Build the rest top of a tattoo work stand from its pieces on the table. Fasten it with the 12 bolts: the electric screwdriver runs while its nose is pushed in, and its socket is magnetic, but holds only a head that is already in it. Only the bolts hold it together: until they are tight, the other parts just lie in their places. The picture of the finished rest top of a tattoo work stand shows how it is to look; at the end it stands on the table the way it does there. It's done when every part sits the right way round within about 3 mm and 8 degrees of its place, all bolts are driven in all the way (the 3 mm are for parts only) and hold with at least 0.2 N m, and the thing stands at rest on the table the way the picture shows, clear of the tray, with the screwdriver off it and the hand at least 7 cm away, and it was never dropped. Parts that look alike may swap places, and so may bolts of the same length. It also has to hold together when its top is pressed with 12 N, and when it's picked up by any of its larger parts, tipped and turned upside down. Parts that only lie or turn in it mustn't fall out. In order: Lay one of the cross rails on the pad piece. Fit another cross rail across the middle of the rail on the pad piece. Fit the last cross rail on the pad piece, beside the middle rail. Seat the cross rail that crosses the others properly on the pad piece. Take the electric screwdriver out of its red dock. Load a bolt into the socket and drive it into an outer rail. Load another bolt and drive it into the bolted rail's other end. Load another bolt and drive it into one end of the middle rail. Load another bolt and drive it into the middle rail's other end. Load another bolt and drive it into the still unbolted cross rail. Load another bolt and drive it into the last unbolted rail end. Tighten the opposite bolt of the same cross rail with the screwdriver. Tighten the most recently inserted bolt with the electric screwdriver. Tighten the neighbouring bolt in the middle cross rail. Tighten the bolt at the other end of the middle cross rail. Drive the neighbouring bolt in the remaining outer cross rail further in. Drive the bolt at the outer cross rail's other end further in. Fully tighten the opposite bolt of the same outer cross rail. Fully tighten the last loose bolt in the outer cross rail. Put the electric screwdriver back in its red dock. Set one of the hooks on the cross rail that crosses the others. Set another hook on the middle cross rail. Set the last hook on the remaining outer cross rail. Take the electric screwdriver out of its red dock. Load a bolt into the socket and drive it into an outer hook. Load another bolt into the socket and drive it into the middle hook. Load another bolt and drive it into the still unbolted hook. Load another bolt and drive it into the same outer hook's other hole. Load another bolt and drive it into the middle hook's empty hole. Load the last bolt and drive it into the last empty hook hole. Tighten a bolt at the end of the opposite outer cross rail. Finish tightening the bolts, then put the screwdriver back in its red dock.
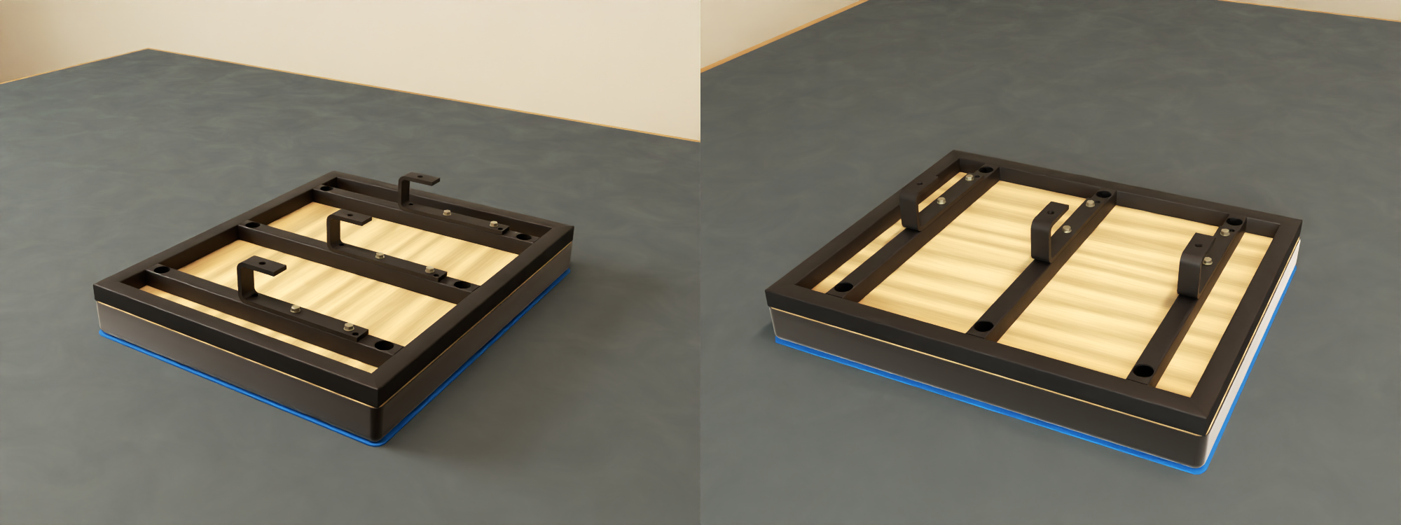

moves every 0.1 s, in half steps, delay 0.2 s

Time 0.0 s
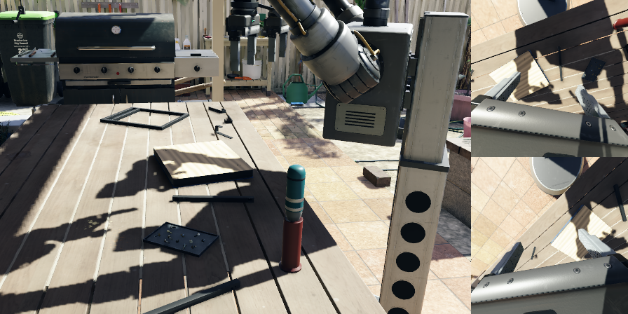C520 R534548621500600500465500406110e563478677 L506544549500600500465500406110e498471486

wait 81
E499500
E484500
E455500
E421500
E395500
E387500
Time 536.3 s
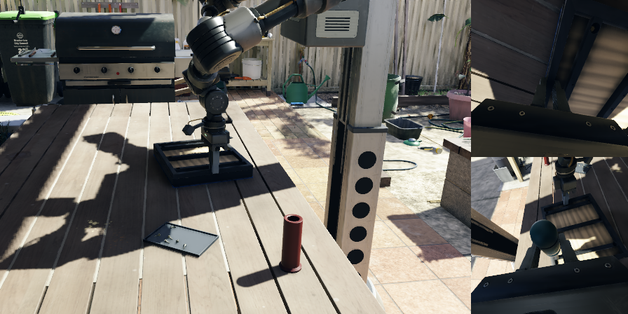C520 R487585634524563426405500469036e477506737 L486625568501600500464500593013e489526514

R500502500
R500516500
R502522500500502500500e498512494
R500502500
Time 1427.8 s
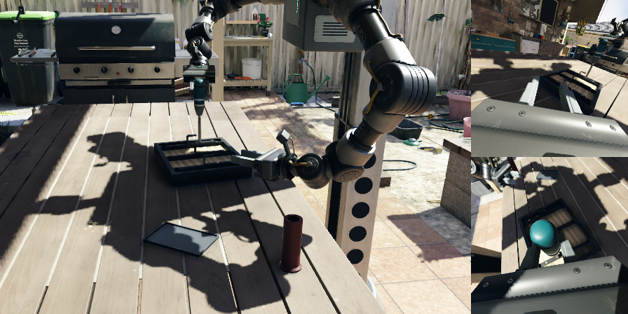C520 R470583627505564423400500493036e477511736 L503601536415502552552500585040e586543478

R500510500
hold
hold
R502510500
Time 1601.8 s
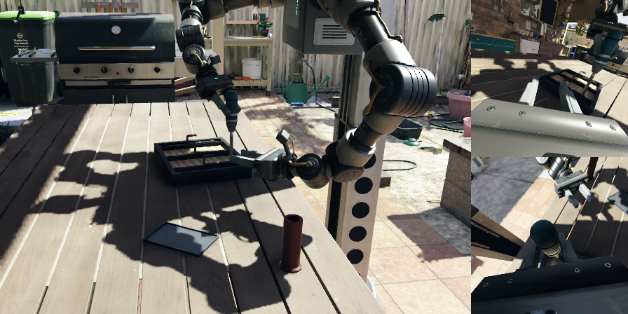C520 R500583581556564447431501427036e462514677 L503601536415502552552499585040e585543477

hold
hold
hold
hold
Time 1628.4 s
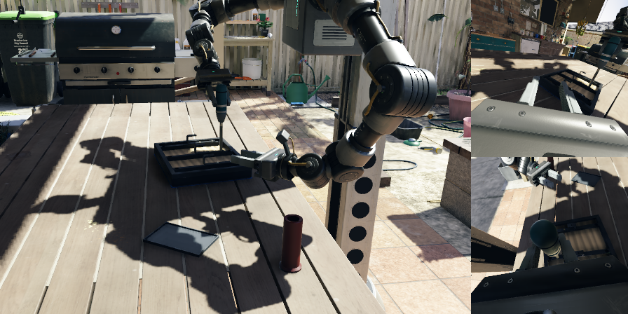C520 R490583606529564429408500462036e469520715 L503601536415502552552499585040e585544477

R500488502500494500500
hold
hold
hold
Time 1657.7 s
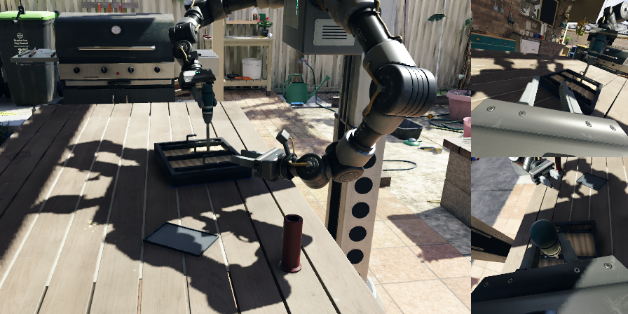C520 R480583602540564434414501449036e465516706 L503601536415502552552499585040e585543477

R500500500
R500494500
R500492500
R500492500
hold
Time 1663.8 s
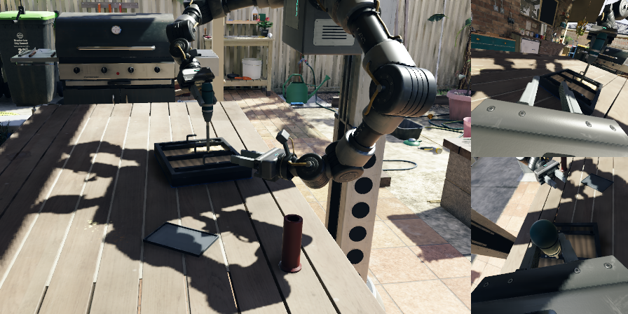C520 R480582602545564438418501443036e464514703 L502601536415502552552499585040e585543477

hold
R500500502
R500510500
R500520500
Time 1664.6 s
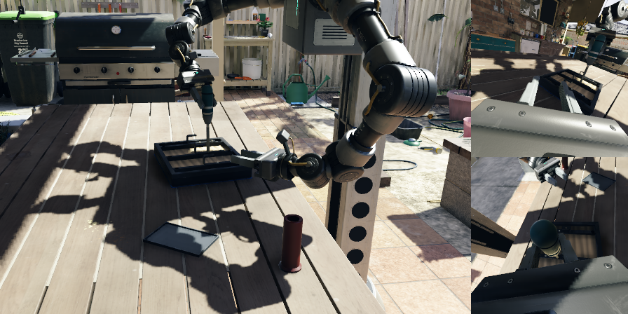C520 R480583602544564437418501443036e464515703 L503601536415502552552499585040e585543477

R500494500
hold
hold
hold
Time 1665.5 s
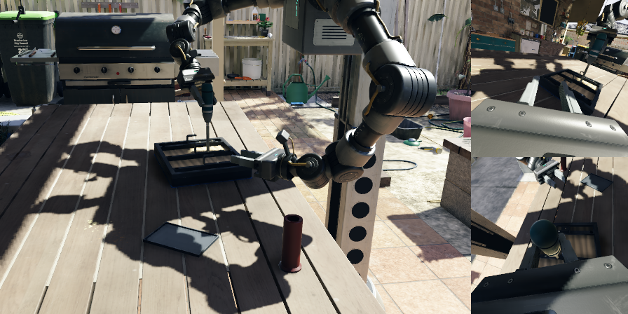C520 R480582602544564437417501444036e464515704 L503601536415502552552499585040e585543477

R500492502500502500500
R500488502
R500494500500502500500
hold
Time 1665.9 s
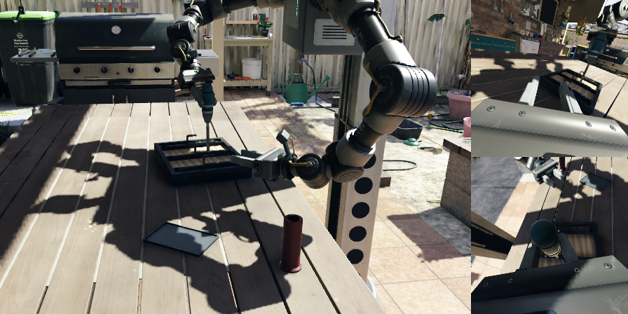C520 R480582602543564436416501445036e465515704 L503601536415502552552499585040e585544477

hold
hold
hold
hold
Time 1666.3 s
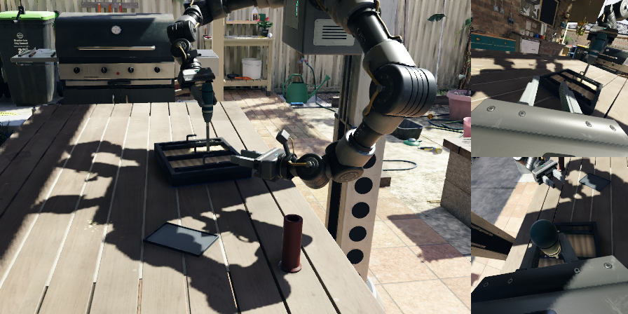C520 R480582602542564436416501446036e465515704 L503601536415502552552499585040e585543477

hold
R500508500
R500520500498502500500
R500512502
R500494502500502500500
R502488502502502498500
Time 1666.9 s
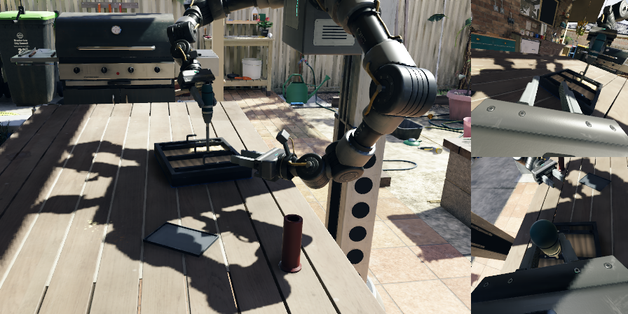C520 R480583602542564435416501446036e465516705 L503601536415502552552499585040e585543477

hold
R502496500500502500500
hold
hold
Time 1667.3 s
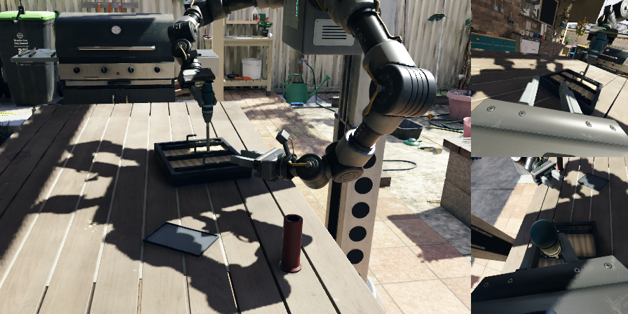C520 R480582602541564435415502447036e465516705 L502601536415502552552499585040e585544477

hold
hold
hold
R500508500
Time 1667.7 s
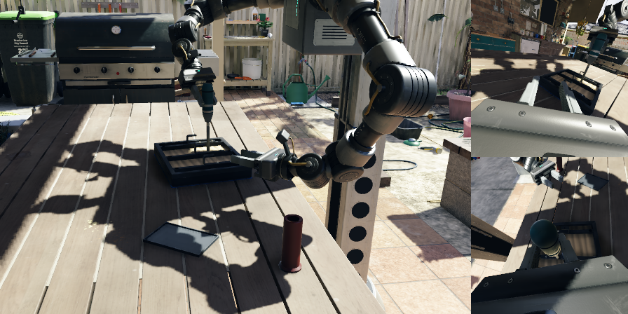C520 R480582602541564435415501448036e465516705 L503601536415502552552499585040e585543477

R500520500
R500512500500502500500
R500494502
R498488502500504500500
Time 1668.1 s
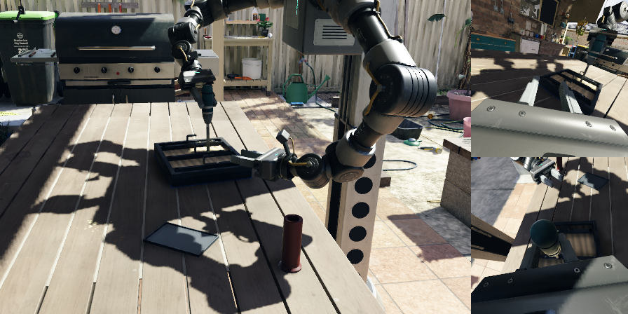C520 R480583602541564435415501447036e465517705 L503601536415502552552499585040e585543477

R498490500
hold
hold
R502498502
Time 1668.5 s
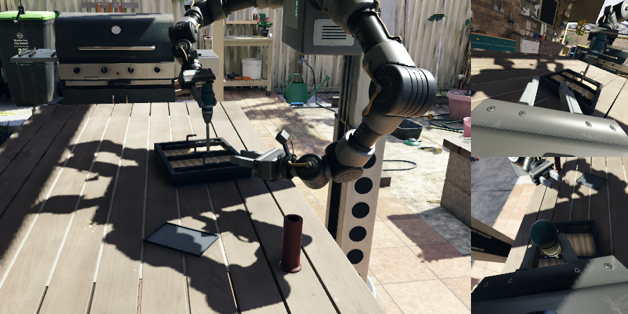C520 R480582602540564434414501449036e465517706 L502601536415502552552499585040e585543477

hold
hold
hold
R500508502
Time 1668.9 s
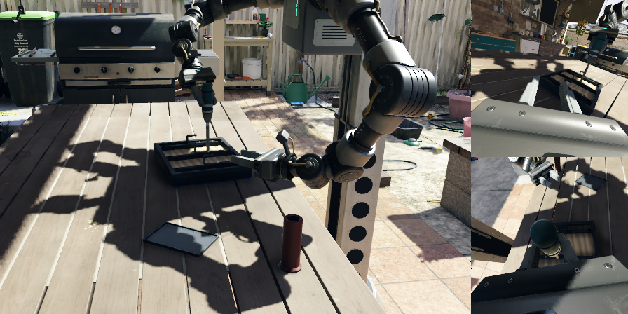C520 R480582602540564434414501449036e465516706 L502601536415502552552499585040e585543477

R502522500498502500500
R502514500
R502494502500502500500
R500488500
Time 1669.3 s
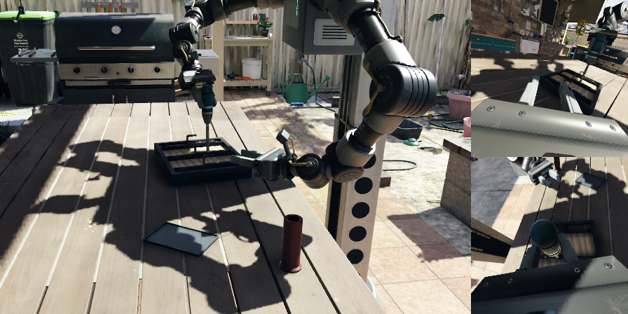C520 R480583602539564434414501450036e466517706 L503601536415502552552500585040e585543477

R498490500502504500500
hold
hold
hold
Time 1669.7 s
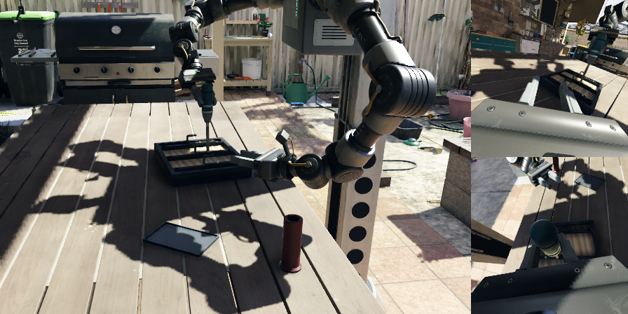C520 R480582602538564434413501451036e466517707 L502601536415502552552499585040e585543477

hold
hold
hold
R502508500
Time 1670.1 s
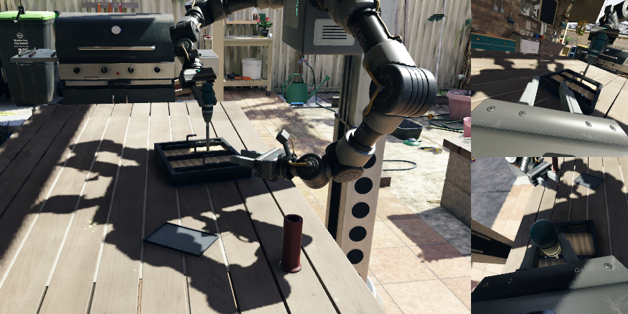C520 R480582602538564434413501451036e466517707 L503601536415502552552499585040e585543477

R502520500
R500514500498502500500
R498494500
R498484500500504500500
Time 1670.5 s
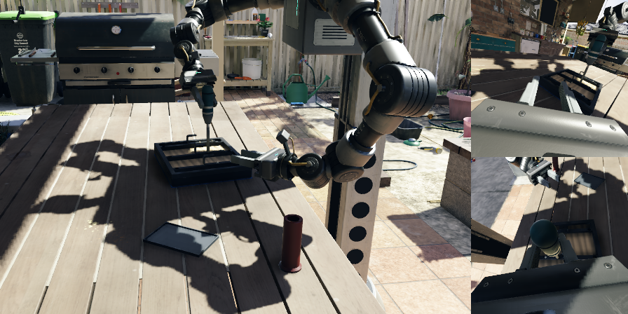C520 R480584602538564433413501451036e466518707 L503601536415502552552499585040e585543477

R500504500500500500500
hold
hold
hold
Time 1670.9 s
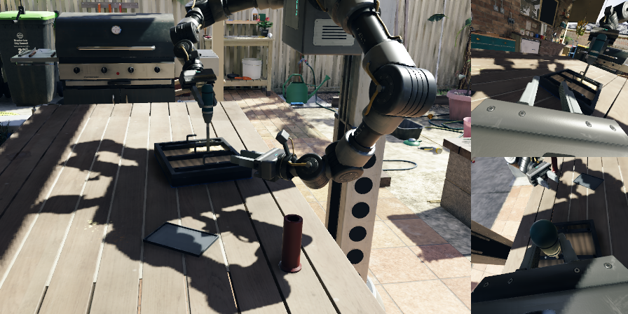C520 R480583602538564433413501451036e466518707 L502601536415502552552499585040e585543477

hold
hold
R500496500500490500500
R500490502500480500500
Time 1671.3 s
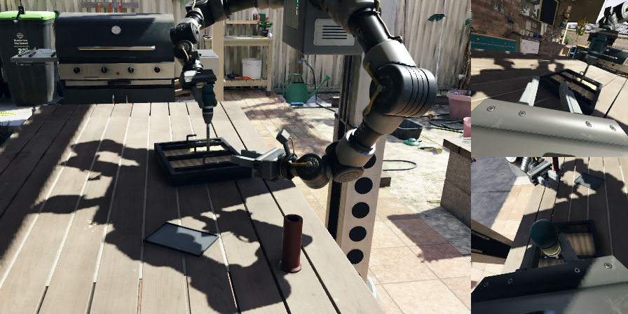C520 R480583602538564433413501451036e466518707 L503601536415502552552499585040e585543477

R500490500500482500500
hold
hold
hold
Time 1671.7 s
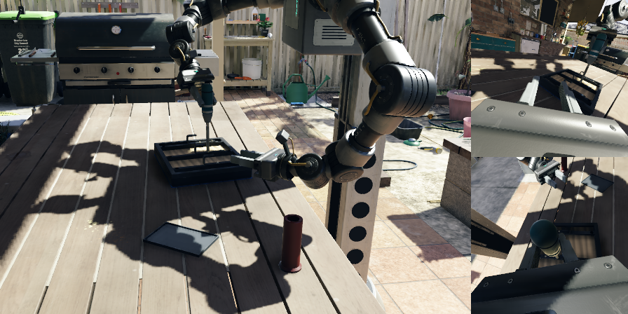C520 R480582602545564437418501443036e464515703 L502601536415502552552499585040e585543477

hold
hold
hold
hold
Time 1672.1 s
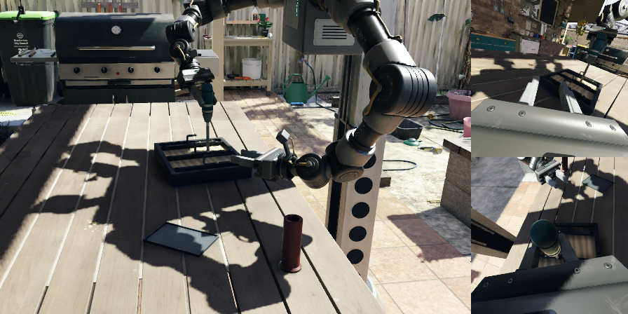C520 R480582602545564437418501443036e464515703 L503601536415502552552499585040e585543477

R502508502
R502518502
R502508500
R500490500500502500500
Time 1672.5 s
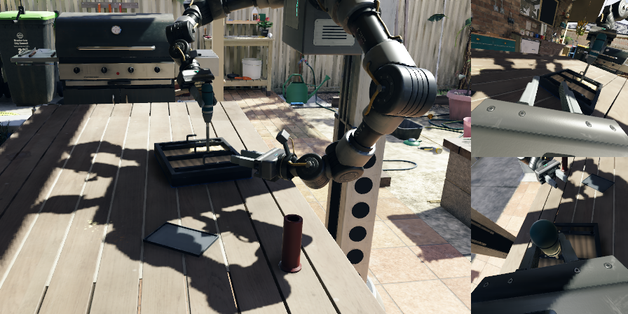C520 R480583602545564437418501443036e465516703 L503601536415502552552499585040e585543477

R500486500
R500502500500500500500
hold
hold
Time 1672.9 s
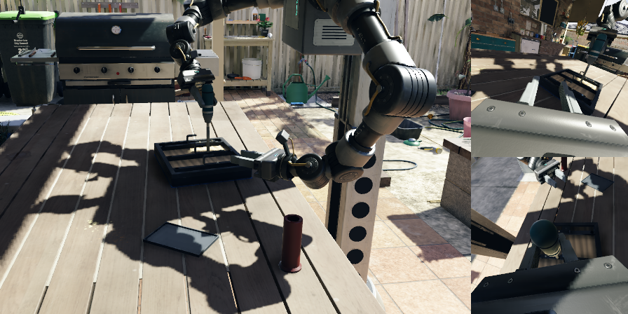C520 R480582602544564437418501443036e465516704 L502601536415502552552499585040e585544477

hold
hold
R500504502
R500498502500498500500
R500494502
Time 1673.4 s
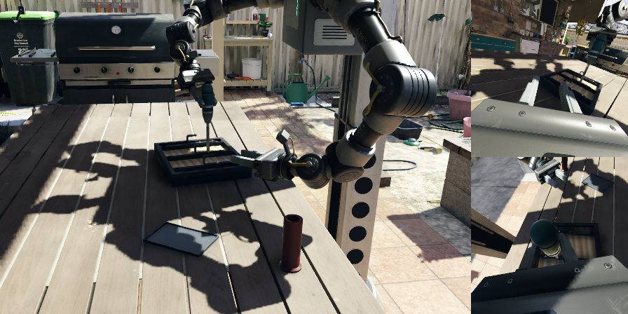C520 R480583602544564437418501443036e465516703 L503601536415502552552499585040e585543477

hold
hold
hold
hold
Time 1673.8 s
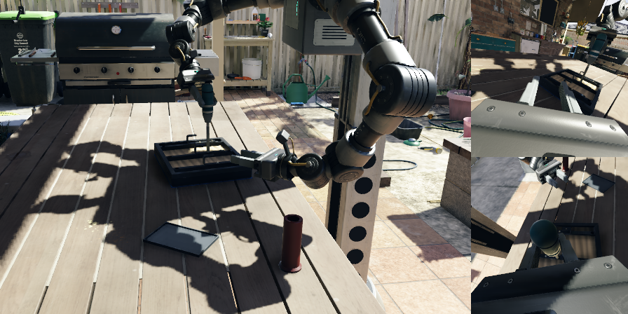C520 R480582602545564438419501442036e464515703 L502601536415502552552499585040e585543477

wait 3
R500496500
R500490500
R500486500
R500488502
hold
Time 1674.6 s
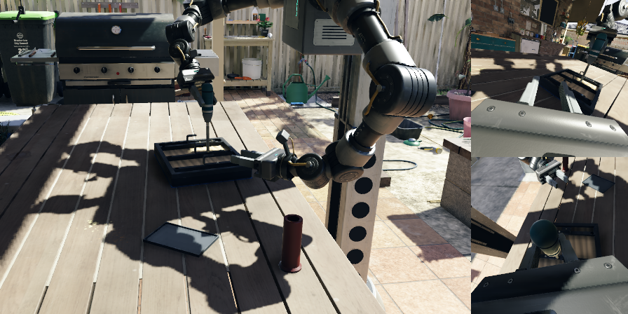C520 R480581602545564438419501442036e464515703 L503601536415502552552499585040e585543477

hold
hold
hold
hold
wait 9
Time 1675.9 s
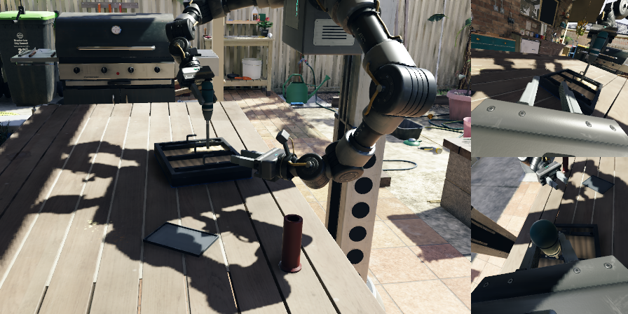C520 R480580602545564438419501442036e464514704 L503601536415502552552499585040e585543477

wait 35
R500504500
R500512500
R502514500
R500510500
hold
R500502500
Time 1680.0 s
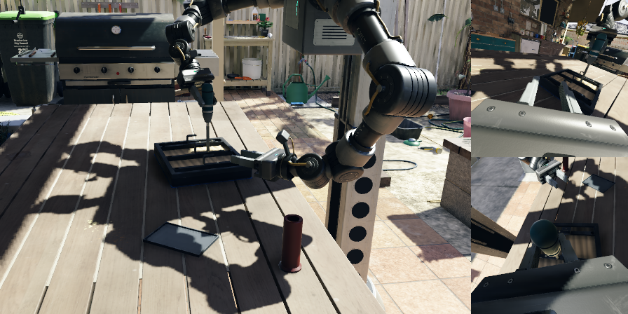C520 R480582602545564438419501442036e464516703 L503601536415502552552499585040e585543477

hold
hold
hold
hold
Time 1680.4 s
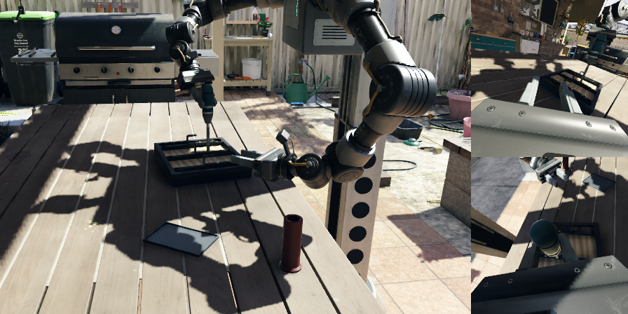C520 R480583602545564438419501442036e464516703 L503601536415502552552499585040e585543477

hold
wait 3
R500496500500494500500
R500492500500486500500
R500492500500486500500
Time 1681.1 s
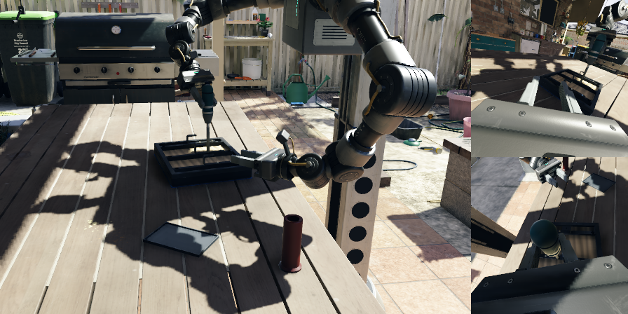C520 R480583602546564438419501441036e464516703 L503601536415502552552499585040e585543477

R500492500
hold
hold
hold
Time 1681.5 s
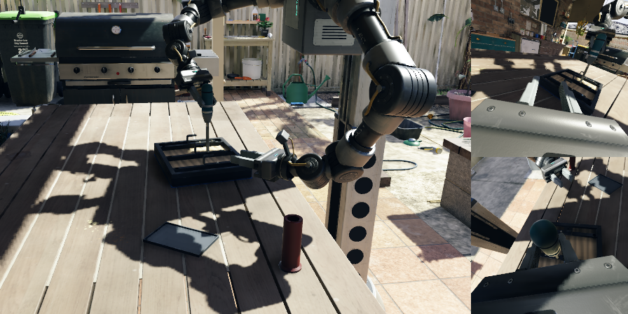C520 R480582602550564441423501436036e463514700 L503601536415502552552499585040e585543477

hold
R500506500
R500518502
R502510502500502500500
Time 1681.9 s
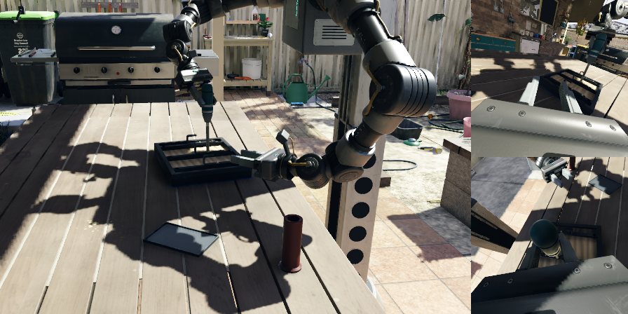C520 R480582602549564441423501436036e463514700 L503601536415502552552499585040e585543477

R502496502
R500490500500502500500
R498494500500502500500
hold
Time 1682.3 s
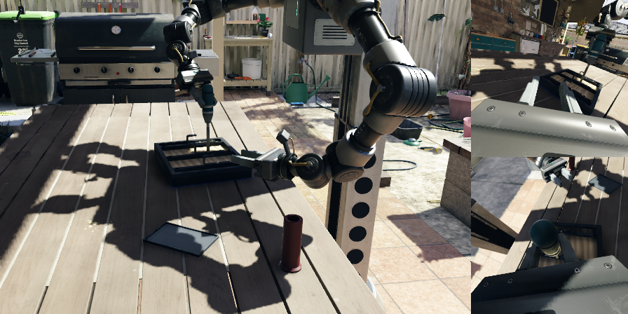C520 R480583602549564441422501437036e464514701 L503601536415502552552499585040e585544477

hold
hold
hold
R500498500
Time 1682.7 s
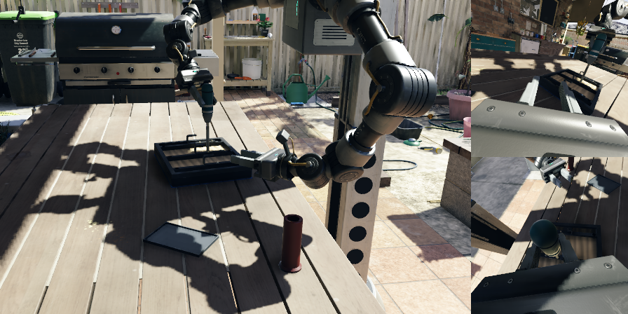C520 R480582602548564440422501437036e464514701 L503601536415502552552499585040e585543477

hold
R500506500500502500500
R500518502
R500512502
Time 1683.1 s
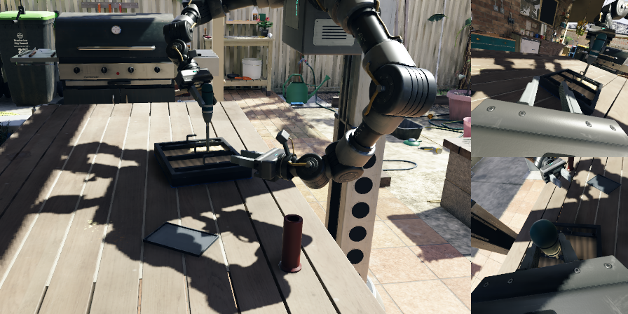C520 R480582602548564440422501438036e464514701 L503601536415502552552499585040e585543477

R502496502500502500500
R500488500
R500492500500502500500
R498490500500502500500
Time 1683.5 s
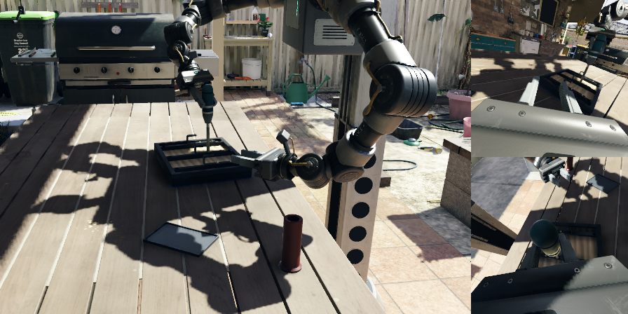C520 R480583602548564439421501439036e464515701 L503601536415502552552499585040e585543477

hold
R502498502
hold
hold
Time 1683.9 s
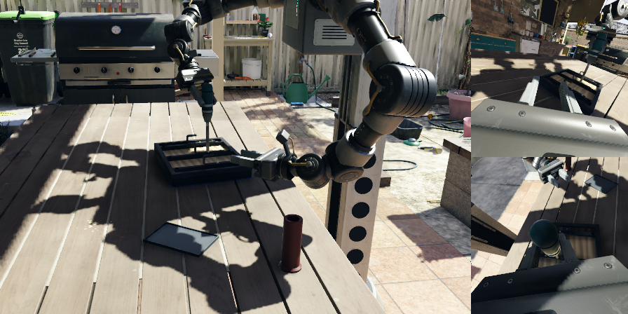C520 R480582602547564439420501440036e464515702 L503601536415502552552499585040e585543477

hold
R500506500
R500518500
R500510500500502500500
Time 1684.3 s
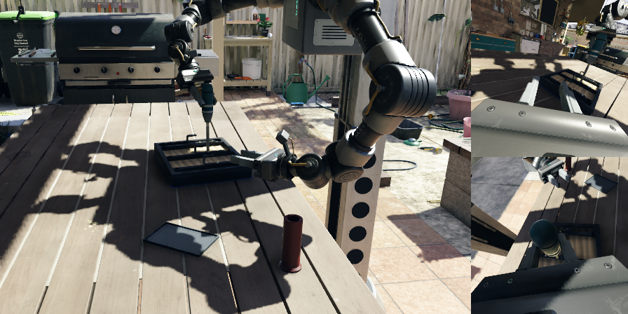C520 R480582602547564439420501440036e464515702 L503601536415502552552499585040e585543477

R500494502
R500488502500502500500
R500494500500502500500
hold
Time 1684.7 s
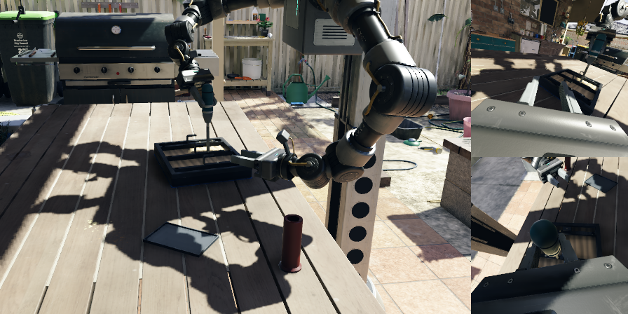C520 R480582602546564439420501440036e464515702 L503601536415502552552499585040e585544477

hold
hold
hold
hold
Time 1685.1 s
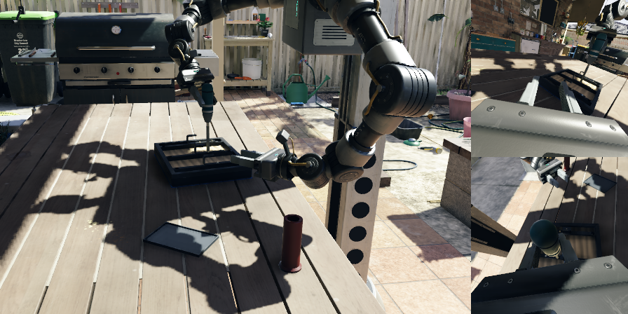C520 R480582602546564438419501441036e464515703 L503601536415502552552499585040e585543477

hold
R500506502
R500520502498502500500
R500514502
R500496502500504500500
R500488500
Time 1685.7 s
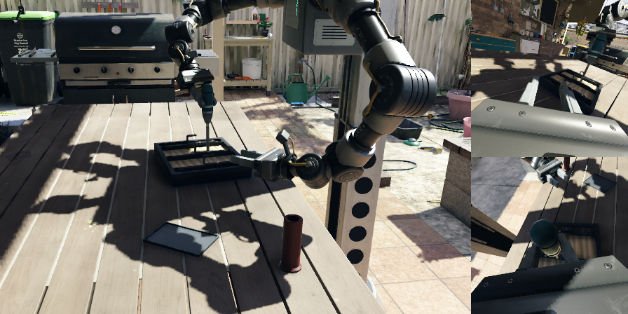C520 R480583602546564438419500441036e465516703 L503601536415502552552499585040e585543477

hold
hold
hold
hold
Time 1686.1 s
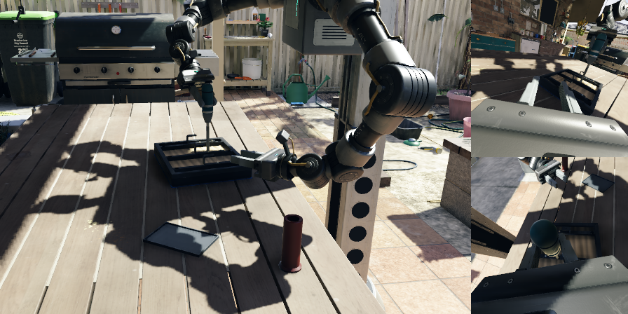C520 R480582602545564437418501442036e464516704 L502601536415502552552499585040e585543477

hold
hold
hold
R500506500500502500500
R500520500
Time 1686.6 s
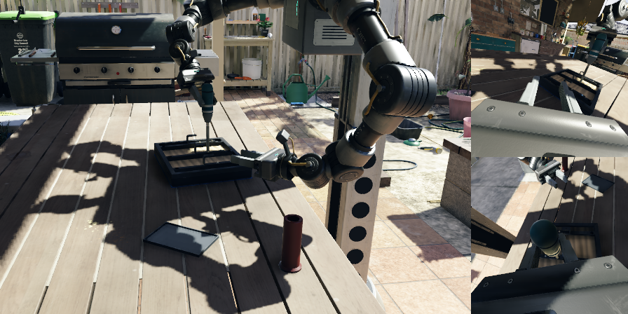C520 R480582602545564437418501442036e464516704 L503601536415502552552499585040e585543477

R502514502
R502496502500502500500
R500490500
R500494500500502500500
